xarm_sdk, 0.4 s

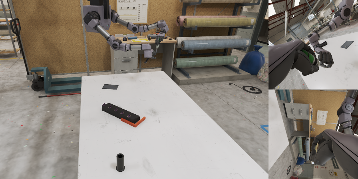R 645 -4 252, 54 67 -51, -66 72 24, 0, tips 15 40 108, 21 51 110, 5 44 66, -12 41 59, -27 39 53. L 648 52 379, -5 -38 -92, 7 92 -38, 27, tips 15 -25 124, 22 -67 125, 5 -68 125, -12 -43 56, -28 -40 51. Base. Camera 1044 -1872 831, -28 85 -45, 95 32 2
right.set_servo_cartesian([645.1, -4.1, 251.6, 155.2, 55.8, -158.5])
right.set_gripper_position(0)
right.move_thumb(14.9, 40.1, 108.3)
right.move_index(21.2, 50.8, 109.8)
right.move_middle(5.0, 44.3, 66.3)
right.move_ring(-11.6, 41.4, 59.2)
right.move_little(-27.4, 38.7, 53.4)
left.set_servo_cartesian([647.8, 51.6, 378.6, -157.7, -1.1, 175.1])
left.set_gripper_position(242)
left.move_thumb(14.5, -25.1, 124.1)
left.move_index(22.3, -67.3, 125.3)
left.move_middle(5.0, -67.6, 125.4)
left.move_ring(-11.8, -42.7, 55.9)
left.move_little(-27.7, -40.1, 50.6)
base.move(0.0, 0.0, 0.0)

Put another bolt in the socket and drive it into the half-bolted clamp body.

right.set_servo_cartesian([645.6, -3.0, 254.3, 154.7, 56.2, -158.9])
right.set_gripper_position(2)
right.move_thumb(16.5, 45.0, 105.9)
right.move_index(21.3, 46.6, 107.3)
right.move_middle(5.0, 44.3, 66.2)
right.move_ring(-11.4, 41.3, 60.0)
right.move_little(-27.2, 38.8, 53.4)
left.set_servo_cartesian([648.3, 51.7, 379.8, -157.7, -1.0, 175.1])
left.set_gripper_position(111)
left.move_thumb(18.4, -54.9, 113.1)
left.move_index(22.3, -51.3, 120.4)
left.move_middle(4.0, -51.6, 118.4)
left.move_ring(-11.5, -41.9, 56.3)
left.move_little(-27.4, -39.6, 51.1)
base.move(0.1, 0.0, 0.0)
